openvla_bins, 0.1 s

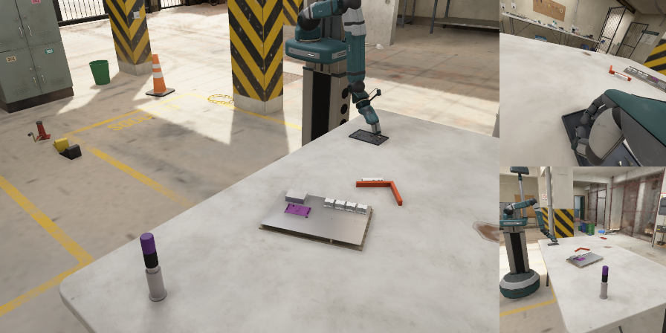R 576 -143 1890, 43 80 41, -5 48 -88, 1, tips 17 35 106, 18 59 108, 7 43 74. Base. Camera 815, -4 -88 -48

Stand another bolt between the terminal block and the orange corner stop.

128 131 129 128 128 129 3 128 128 128 128 128 128 128 128 128 128 128 128
